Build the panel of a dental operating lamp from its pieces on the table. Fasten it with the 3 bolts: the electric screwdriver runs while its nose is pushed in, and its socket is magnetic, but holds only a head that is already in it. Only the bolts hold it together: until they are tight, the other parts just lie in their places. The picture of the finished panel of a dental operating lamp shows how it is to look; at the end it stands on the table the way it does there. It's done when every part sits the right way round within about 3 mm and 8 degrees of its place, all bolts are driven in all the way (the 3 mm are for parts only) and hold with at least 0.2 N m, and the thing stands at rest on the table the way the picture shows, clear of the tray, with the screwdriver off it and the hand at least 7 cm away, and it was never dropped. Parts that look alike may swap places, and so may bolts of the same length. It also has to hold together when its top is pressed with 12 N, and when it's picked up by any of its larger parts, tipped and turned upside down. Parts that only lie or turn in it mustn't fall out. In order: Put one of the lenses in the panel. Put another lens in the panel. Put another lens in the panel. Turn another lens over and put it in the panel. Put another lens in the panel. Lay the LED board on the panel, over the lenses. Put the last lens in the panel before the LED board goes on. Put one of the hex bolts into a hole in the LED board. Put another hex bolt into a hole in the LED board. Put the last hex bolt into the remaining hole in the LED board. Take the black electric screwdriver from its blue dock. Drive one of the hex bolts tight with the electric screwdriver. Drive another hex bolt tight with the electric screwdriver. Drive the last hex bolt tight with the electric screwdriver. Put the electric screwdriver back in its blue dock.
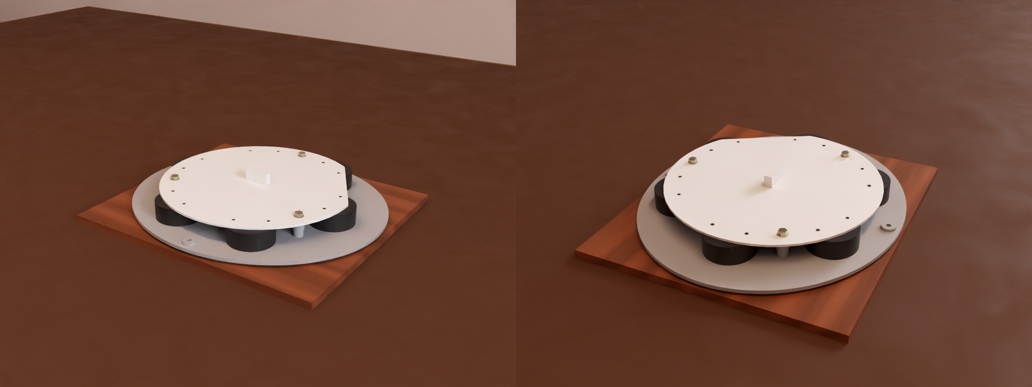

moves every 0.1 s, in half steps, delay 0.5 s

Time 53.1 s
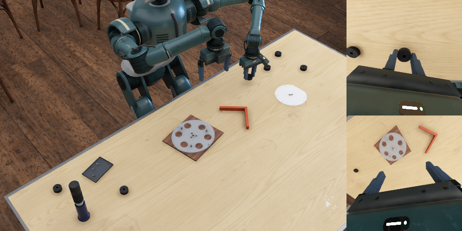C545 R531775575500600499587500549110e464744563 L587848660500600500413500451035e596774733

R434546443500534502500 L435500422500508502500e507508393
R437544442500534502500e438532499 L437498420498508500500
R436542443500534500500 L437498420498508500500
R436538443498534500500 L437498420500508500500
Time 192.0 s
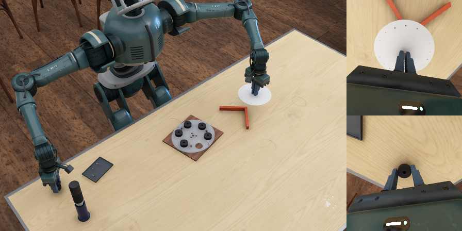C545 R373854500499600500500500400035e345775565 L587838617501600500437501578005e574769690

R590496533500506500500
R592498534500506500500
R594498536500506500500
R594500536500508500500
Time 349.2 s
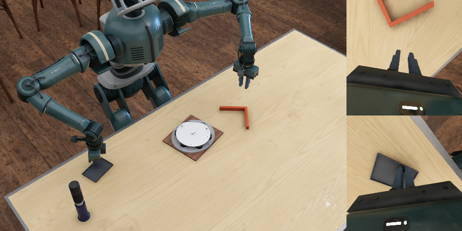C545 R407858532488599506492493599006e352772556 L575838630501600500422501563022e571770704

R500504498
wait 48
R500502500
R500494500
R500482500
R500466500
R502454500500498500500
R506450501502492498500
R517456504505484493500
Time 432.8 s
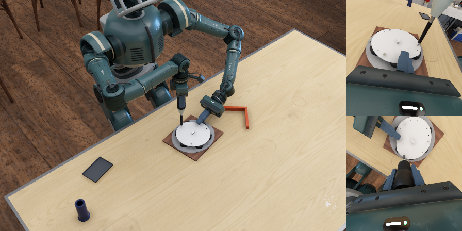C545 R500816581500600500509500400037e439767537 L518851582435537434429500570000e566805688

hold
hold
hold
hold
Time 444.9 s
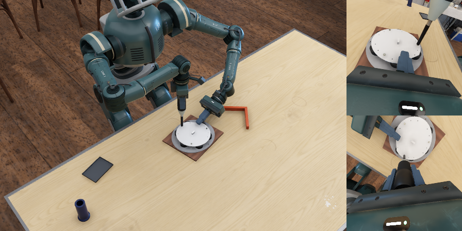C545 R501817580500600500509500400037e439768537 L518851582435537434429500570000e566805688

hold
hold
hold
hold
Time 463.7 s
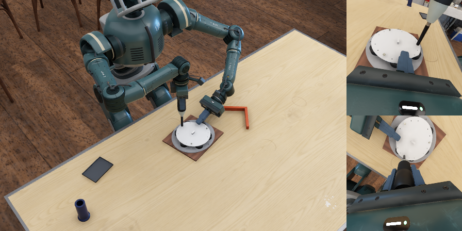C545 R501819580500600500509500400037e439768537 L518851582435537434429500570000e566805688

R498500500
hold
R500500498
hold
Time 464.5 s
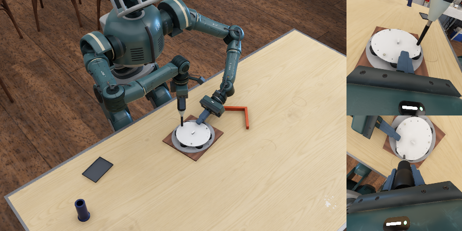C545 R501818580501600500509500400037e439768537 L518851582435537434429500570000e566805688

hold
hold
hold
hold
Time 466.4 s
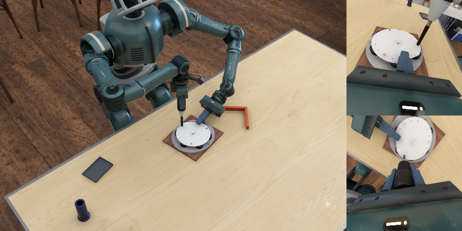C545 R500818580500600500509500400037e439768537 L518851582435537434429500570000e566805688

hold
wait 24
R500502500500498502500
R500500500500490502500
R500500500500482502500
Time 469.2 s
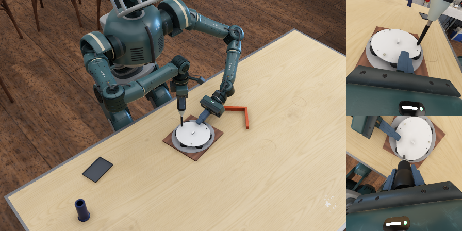C545 R500818580500600500509500400037e439768537 L518851582435537434429500570000e566805688

R500500500500478502500
R500500500500476502500
R500500498500476502500
R500498498500482500500
R500500500500498500500
R500500500500514500500
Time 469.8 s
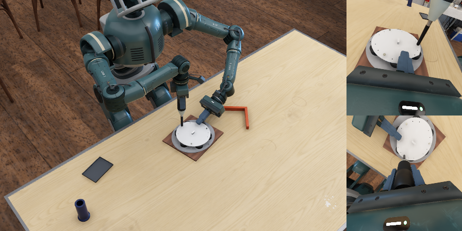C545 R501818580500600500516500401037e439768537 L518851582435537434429500570000e566805688

R502498500500524500500
R502498500502526500500
R502498500502524500500
R500498500500520500500
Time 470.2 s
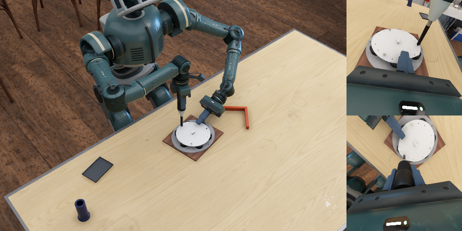C545 R500818580499600500531500405037e439768537 L518851582435537434429500570000e566805688

hold
hold
hold
hold
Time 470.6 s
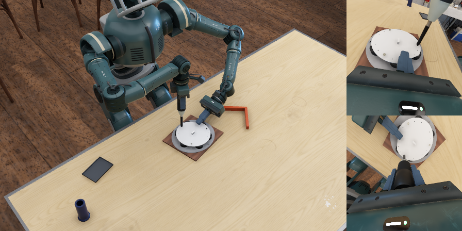C545 R500818580499600500518500402037e439768537 L518851582435537434429500570000e566805688

hold
hold
hold
hold
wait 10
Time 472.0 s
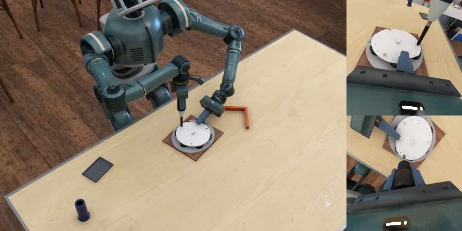C545 R500818580499600500509500400037e439768537 L518851582435537434429500570000e566805688

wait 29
R500500500
hold
R500502500
R500504500502502500500
R500506500
R500508500
R500510500
R500512500
R500512500
R500512500
hold
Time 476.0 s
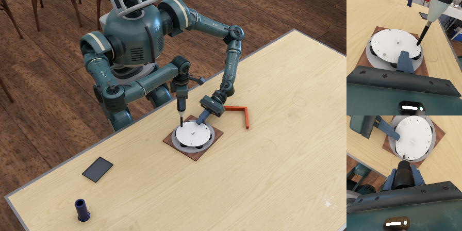C545 R500818580500600500508500400037e439768537 L518851582435537434429500570000e566805688

hold
hold
R500512500
hold
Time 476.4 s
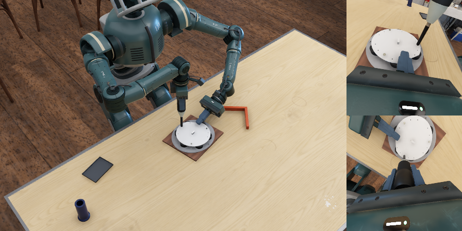C545 R500819580500600500508500400037e439769537 L518851582435537434429500570000e566805688

hold
R500512500
hold
R500512500
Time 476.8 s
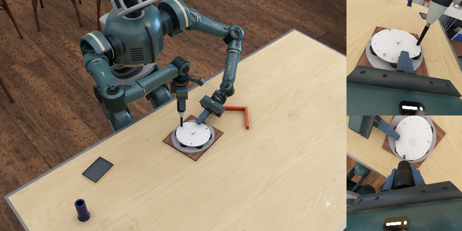C545 R500819580500600500509500400037e439769537 L518851582435537434429500570000e566805688

hold
R500512500
hold
R500514500
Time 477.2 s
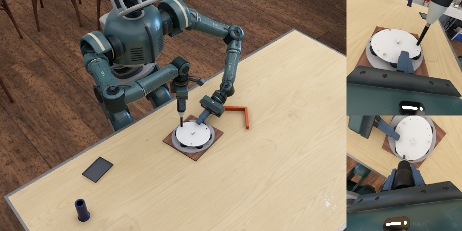C545 R500819580500600500509500400037e439769537 L518851582435537434429500570000e566805688

hold
hold
hold
hold
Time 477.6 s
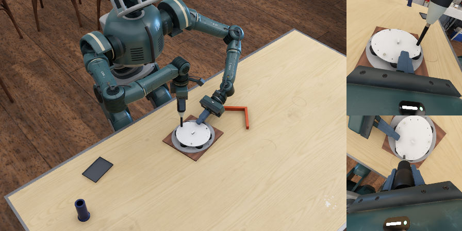C545 R500819580500600500509500400037e439769537 L518851582435537434429500570000e566805688

R500514500
hold
hold
R500514500
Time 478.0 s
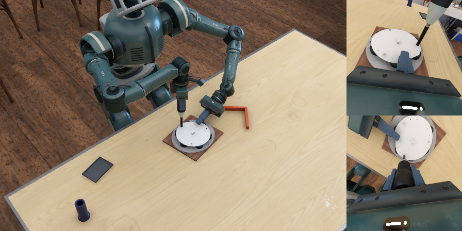C545 R500820580500600500509500400037e439769537 L518851582435537434429500570000e566805688

hold
hold
hold
hold
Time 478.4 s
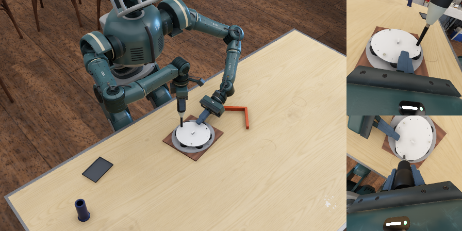C545 R500820580500600500509500400037e439769537 L518851582435537434429500570000e566805688

hold
hold
hold
hold
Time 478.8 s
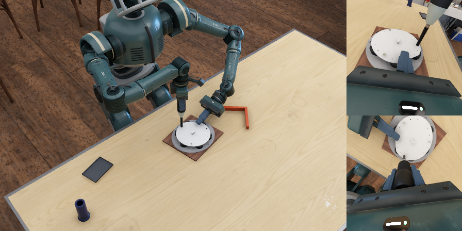C545 R500820580500600500509500400037e439769537 L518851582435537434429500570000e566805688

hold
hold
hold
hold
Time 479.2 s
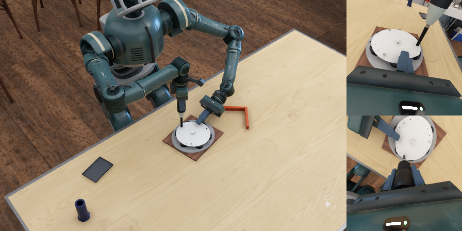C545 R500820580500600500509500400037e439769537 L518850582435537434429500570000e566805688

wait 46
R500510500
R500504500
R500498500e500492500
R500488500
R502478500 L500512502
R505464493
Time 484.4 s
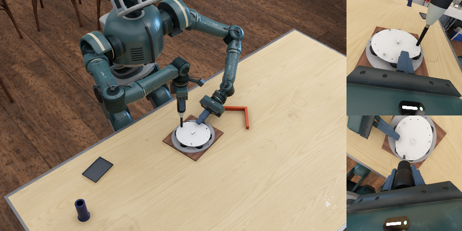C545 R500820580500600500508500400037e439769537 L518850582435537434429500570000e566805688

R512460477
R516470458
R524480439
R529490429
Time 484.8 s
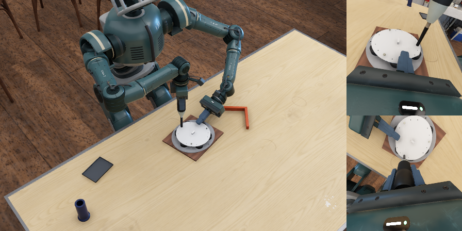C545 R500819580500600500508500400037e439768537 L518850582435537434429500570000e566804688

R530496422
R528502427
R524506441
R518508460
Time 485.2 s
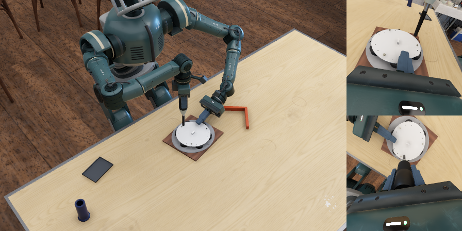C545 R503811574500600501509501400037e438764537 L518850582435537434429500570000e566805688

R510508479
R503506492
hold
hold
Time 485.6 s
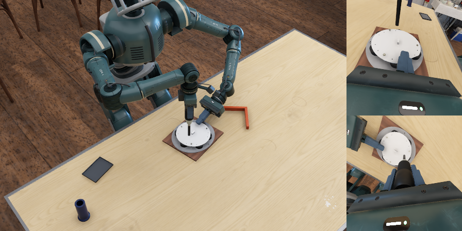C545 R509811558499600501508501400037e437765536 L518850582435537434429500570000e566805688

hold
hold
hold
hold
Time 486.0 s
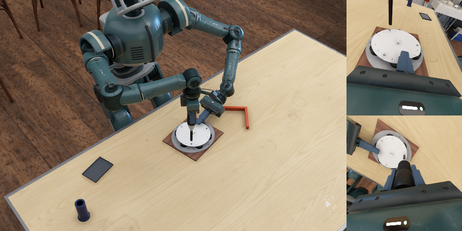C545 R511813554499600500509501400037e438766536 L518850582435537434429500570000e566805688

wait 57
R502500500
R502506498
R502512498
R502516498498500500500
R502514500
R500510500
R500506500
R500504500
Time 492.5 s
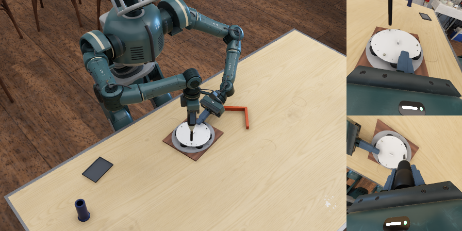C545 R511813554500600500509500400037e438766536 L518850582435537434429500570000e566805688

R500504500
hold
hold
R502500500
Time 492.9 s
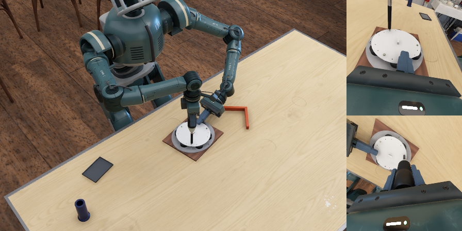C545 R511817553499600500509500400037e438767536 L518850582435537434429500570000e566805688

hold
hold
hold
hold
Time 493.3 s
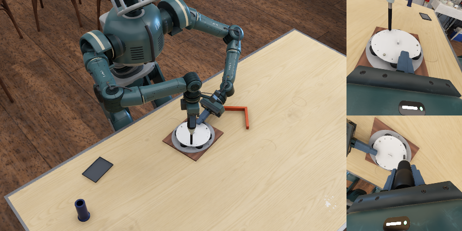C545 R511818553499600499509500400037e438768536 L518850582435537434429500570000e566805688

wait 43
R500502498
R500504498
R500506498
R502510500
R500510500
R500510500
R500512498
R500514498
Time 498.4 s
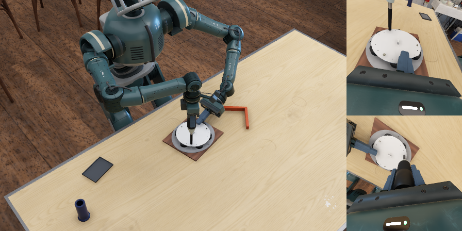C545 R511818553499600500509500400037e438768536 L518850582435537433429500570000e566805688

hold
R500512500
hold
R502512498
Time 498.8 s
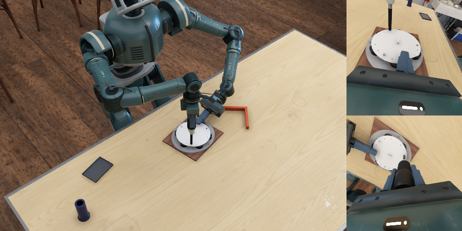C545 R511819553499600499509499400037e438768536 L518850582435537433429501570000e566805688

R502512498
hold
R500512500
hold
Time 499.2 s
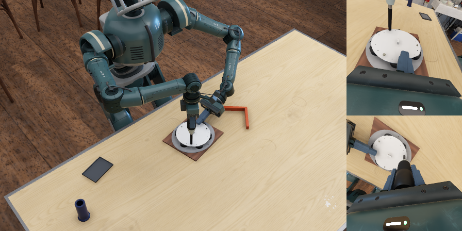C545 R511819553500600500509500400037e438769536 L518850582435537433429501570000e566805688

R500512498
hold
R500514498
hold
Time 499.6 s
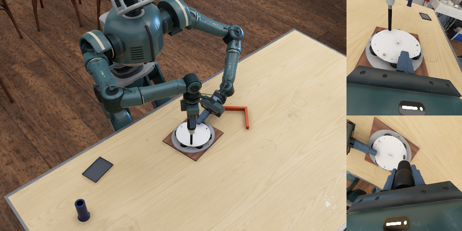C545 R511819553499600500509500400037e438769536 L518850582435537433429501570000e566805688

hold
hold
hold
hold
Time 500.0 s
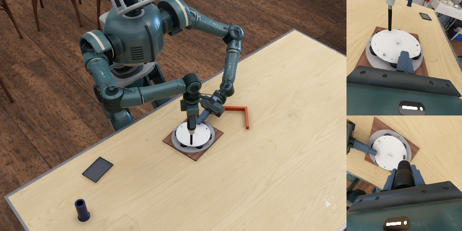C545 R511819553500600500509500400037e438769536 L518850582435537433429501570000e566805688

R500514498
hold
hold
R502514500
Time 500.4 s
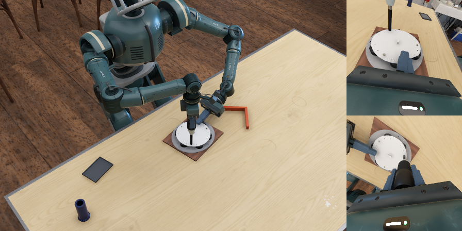C545 R511820553500600500509500400037e438769536 L518850582435537433429501570000e566805688

hold
hold
R500514498
hold
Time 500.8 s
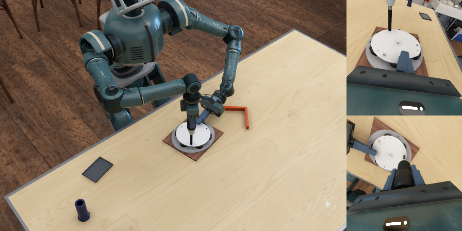C545 R511820553500600500509500400037e438769536 L518850582435537433429501570000e566805688

hold
hold
hold
hold
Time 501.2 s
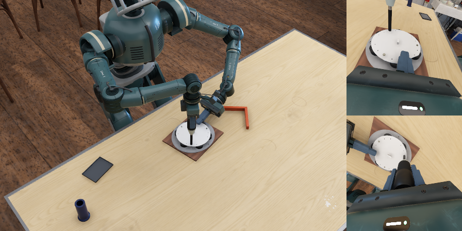C545 R511820553499600499509500400037e438769536 L518850582435537433429501570000e566805688

hold
hold
hold
R500514500500500500500
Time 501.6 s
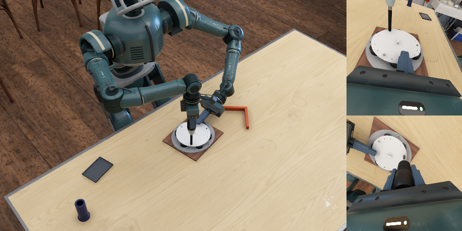C545 R511820553499600500509500400037e438769536 L518850582435537433429500570000e566805688

hold
hold
hold
hold
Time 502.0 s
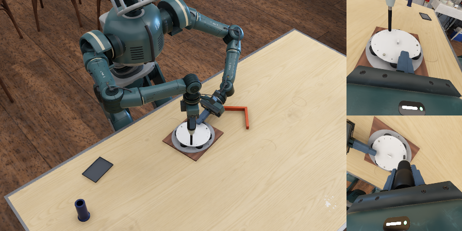C545 R511820553499600500509500400037e438769536 L518850582435537434429500570000e566805688

hold
hold
hold
hold
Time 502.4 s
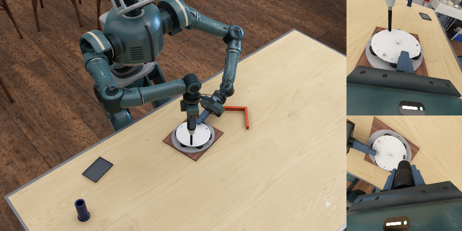C545 R511820553500600499509500400037e438769536 L518850582435537433429501570000e566805688

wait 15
R502512498
R502510498
R500504500
R500496500
R502486500
R504474502
R511462511
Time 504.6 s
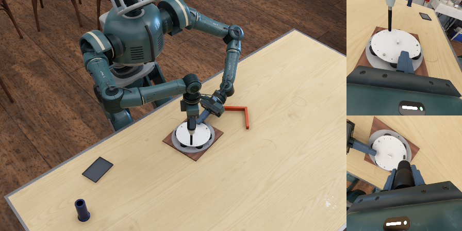C545 R511820553499600500509500400037e438769536 L518850582435537433429501570000e566805688

R518462522
R530472537
R544482554
R551492565
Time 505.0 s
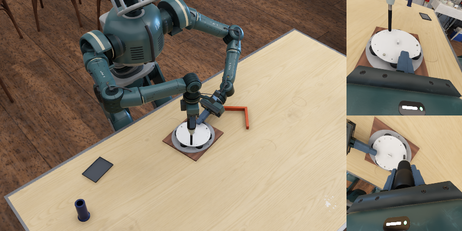C545 R511819553499600500509500400037e438768536 L518850582435537434429500570000e566805688

R553500565
R548506555
R537508546
R523508528
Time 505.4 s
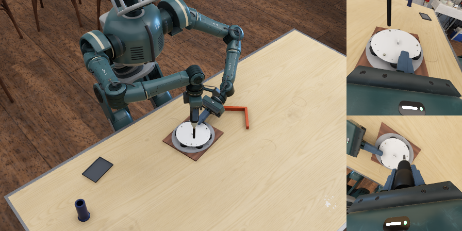C545 R514812557499600500509500400037e443765539 L518850582435537434429500570000e566805688

R511508513
R504506504
hold
hold
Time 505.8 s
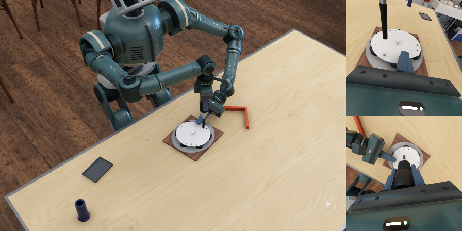C545 R526811572499600500509500400037e455764547 L518850582435537434429500570000e566805688

hold
hold
hold
hold
